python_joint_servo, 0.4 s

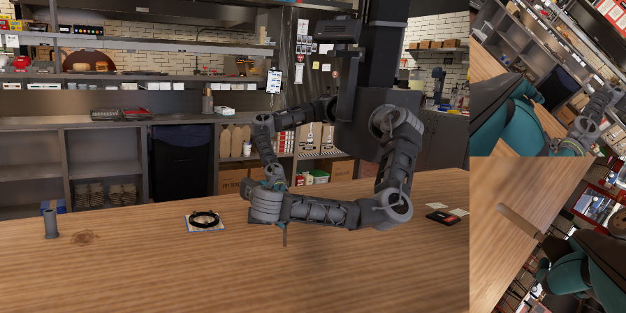R joints 76 5 -108 87 7 -2 -24, 456 277 142, 67 71 -23, -74 62 -26, 0, tips 36 64 103, 20 37 72, 5 38 71, -9 34 67. L joints 35 41 -18 73 125 -97 2, 499 252 263, -68 -70 -22, -72 70 1, 72, tips 15 12 123, 16 -106 124, 6 -44 74, -10 -41 66. Torso joints 325. Base. Camera 814 1203 623, -22 -94 -27, -98 21 3
right.servo_j([1.329, 0.091, -1.883, 1.523, 0.120, -0.028, -0.416])
right.gripper.move(0.000)
right.move_thumb(0.036, 0.064, 0.103)
right.move_index(0.020, 0.037, 0.072)
right.move_middle(0.005, 0.038, 0.071)
right.move_ring(-0.009, 0.034, 0.067)
left.servo_j([0.614, 0.712, -0.317, 1.269, 2.184, -1.685, 0.034])
left.gripper.move(0.072)
left.move_thumb(0.015, 0.012, 0.123)
left.move_index(0.016, -0.106, 0.124)
left.move_middle(0.006, -0.044, 0.074)
left.move_ring(-0.010, -0.041, 0.066)
torso.move(0.325)
base.move(0.000, 0.000, 0.000)

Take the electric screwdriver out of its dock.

right.servo_j([1.512, 0.198, -1.963, 1.673, 0.151, 0.099, -0.376])
right.move_thumb(0.034, 0.075, 0.096)
right.move_index(0.020, 0.045, 0.051)
right.move_middle(0.006, 0.043, 0.050)
right.move_ring(-0.010, 0.041, 0.047)
left.move_thumb(0.016, 0.012, 0.123)
left.move_index(0.015, -0.106, 0.124)
